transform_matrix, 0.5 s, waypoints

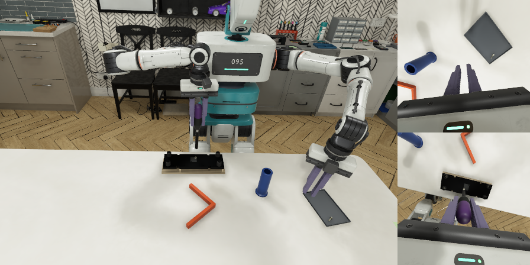R 340 -163 224, 1 0 -100, 8 -100 0, 31. L 577 215 107, 0 -13 -99, 43 89 -12, 17. Base. Camera 1098 -203 718, -81 5 -58, 3 100 4
right matrix: 0.996 0.083 0.010 0.340 0.083 -0.997 -0.001 -0.163 0.010 0.002 -1.000 0.224; gripper: 0.031
left matrix: -0.902 0.431 -0.004 0.577 0.428 0.894 -0.132 0.215 -0.053 -0.121 -0.991 0.107; gripper: 0.017
base: 0.000 0.000 0.000

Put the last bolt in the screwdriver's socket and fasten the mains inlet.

right matrix: 0.996 0.085 0.009 0.340 0.085 -0.996 -0.001 -0.163 0.008 0.002 -1.000 0.225; gripper: 0.021
left matrix: -0.590 0.807 -0.001 0.624 0.807 0.590 0.000 0.291 0.000 0.000 -1.000 0.058; gripper: 0.014
